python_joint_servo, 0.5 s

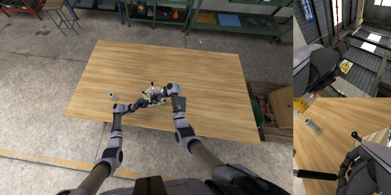R joints 20 -1 73 46 -95 8, 456 -85 119, -64 61 -48, 76 41 -50, 0, tips 16 40 108, 21 51 109, 5 44 67, -12 42 60, -27 39 54. L joints 10 -6 69 123 -99 -30, 365 -31 300, -62 -71 34, -71 31 -63, 0, tips 66 -94 79, 21 -43 76, 5 -41 74, -11 -38 72, -28 -44 73. Torso joints 563. Base. Camera 215 -7 890, 36 -4 -93, -12 -99 0
right.servo_j([0.349, -0.020, 1.275, 0.809, -1.651, 0.147])
right.gripper.move(0.000)
right.move_thumb(0.016, 0.040, 0.108)
right.move_index(0.021, 0.051, 0.109)
right.move_middle(0.005, 0.044, 0.067)
right.move_ring(-0.012, 0.042, 0.060)
right.move_little(-0.027, 0.039, 0.054)
left.servo_j([0.176, -0.111, 1.198, 2.151, -1.730, -0.523])
left.gripper.move(0.000)
left.move_thumb(0.066, -0.094, 0.079)
left.move_index(0.021, -0.043, 0.076)
left.move_middle(0.005, -0.041, 0.074)
left.move_ring(-0.011, -0.038, 0.072)
left.move_little(-0.028, -0.044, 0.073)
torso.move(0.563)
base.move(0.000, 0.000, 0.000)

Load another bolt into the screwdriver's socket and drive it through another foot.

right.servo_j([0.202, 0.009, 1.459, 0.885, -1.470, 0.206])
right.move_thumb(0.017, 0.042, 0.107)
right.move_index(0.021, 0.047, 0.107)
right.move_middle(0.005, 0.044, 0.066)
right.move_little(-0.028, 0.039, 0.054)
left.servo_j([0.178, -0.111, 1.198, 2.150, -1.731, -0.525])
left.move_thumb(0.064, -0.095, 0.079)
left.move_index(0.022, -0.044, 0.072)
left.move_middle(0.005, -0.042, 0.070)
left.move_ring(-0.011, -0.040, 0.068)
left.move_little(-0.029, -0.045, 0.072)
